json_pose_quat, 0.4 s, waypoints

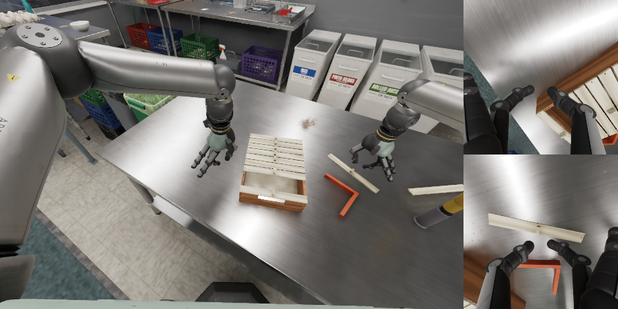R 601 -508 75, 2 -1 -100, -64 -77 0, 21, tips 0 -20 145, 23 102 129, 0 18 147, -23 103 129. L 559 43 133, 0 0 -100, 58 -82 0, 21, tips 0 20 145, 23 -103 129, 0 -19 147, -23 -103 129. Base. Camera 136 0 645, 66 1 -75, 2 -100 0
{"right": {"position": [0.601, -0.508, 0.075], "rotation": [0.001, 0.940, -0.342, 0.009], "gripper": 0.021, "thumb": [0.000, -0.020, 0.145], "index": [0.023, 0.102, 0.129], "middle": [0.000, 0.018, 0.147], "ring": [-0.023, 0.103, 0.129]}, "left": {"position": [0.559, 0.043, 0.133], "rotation": [0.000, -0.953, -0.302, 0.001], "gripper": 0.021, "thumb": [0.000, 0.020, 0.145], "index": [0.023, -0.103, 0.129], "middle": [0.000, -0.019, 0.147], "ring": [-0.023, -0.103, 0.129]}, "base": [0.000, 0.000, 0.000]}

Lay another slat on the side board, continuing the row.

{"right": {"position": [0.609, -0.509, 0.022], "rotation": [0.003, 0.882, -0.472, -0.001], "gripper": 0.020, "middle": [0.000, 0.019, 0.147], "ring": [-0.023, 0.102, 0.129]}, "left": {"position": [0.558, 0.042, 0.134], "rotation": [0.000, -0.953, -0.302, 0.000], "gripper": 0.022, "ring": [-0.023, -0.103, 0.130]}}
